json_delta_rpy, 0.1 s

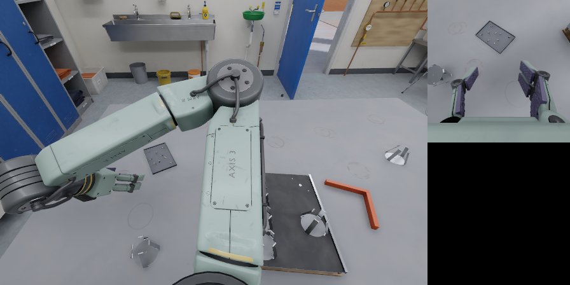R 584 236 130, 64 -17 -75, -38 -92 -12, 81. Base. Camera 239 -4 558, 74 -3 -67, -4 -100 0

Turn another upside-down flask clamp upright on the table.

{"arm": {"position": {"x": 1.7, "y": 23.5, "z": -0.7}, "rotation": {"roll": -1.8, "pitch": -2.9, "yaw": 2.0}, "grip": 0.71}}
